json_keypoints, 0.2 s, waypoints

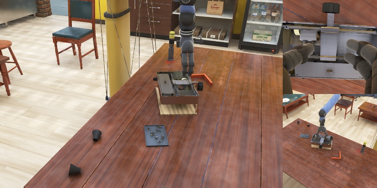R 620 -827 185, 6 1 -100, 38 -93 1, 62, tips 0 -43 177, 15 41 178, -15 42 178. Base. Camera 849 -2132 757, -30 82 -48, 94 34 1
{"arm": {"points": [613.6, -828.1, 305.0, 604.8, -789.0, 184.7, 635.6, -865.0, 185.7], "thumb": [0.0, -43.1, 176.8], "index": [15.2, 41.2, 177.8], "middle": [-15.2, 41.6, 178.4]}, "base": [0.0, 0.0, 0.000]}

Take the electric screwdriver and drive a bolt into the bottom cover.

{"arm": {"points": [614.9, -827.9, 307.7, 605.3, -788.5, 187.5, 636.3, -864.7, 188.2], "thumb": [0.0, -43.4, 176.8], "index": [15.2, 41.5, 177.9], "middle": [-15.2, 41.7, 178.6]}, "base": [0.0, 0.1, 0.000]}
